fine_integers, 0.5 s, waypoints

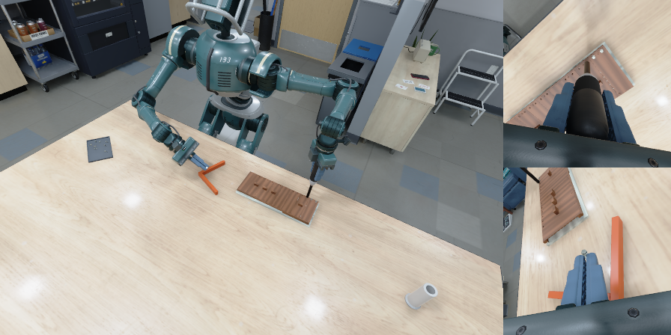R 415 164 833, -15 83 -53, 91 -9 -40, 2. L 284 567 922, 0 1 -100, 77 64 1, 32. Base. Camera 1007 639 1612, -64 -29 -71, -49 87 9
41494,16374,83282,-17607,-12829,-5288,162,28400,56739,92244,-13300,-28438,-222,3249,0,0,0

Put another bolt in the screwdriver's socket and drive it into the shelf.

38977,23726,82551,-13702,-15955,-8568,0,28320,56693,91544,-13310,-28423,-94,19,6,-10,0
